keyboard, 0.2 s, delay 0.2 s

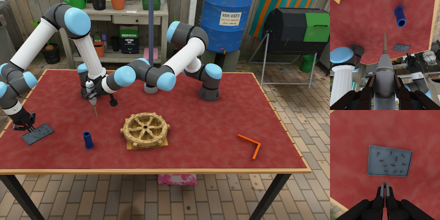R -682 899 860, 13 98 11, 55 -17 82, 2. L -320 674 884, -67 64 39, -51 0 -86, 37. Camera 1001, 2 65 76, 100 -4 0

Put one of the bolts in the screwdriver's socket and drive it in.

R> d31 r11 s2 i8 e7 l3 x2 L> x10
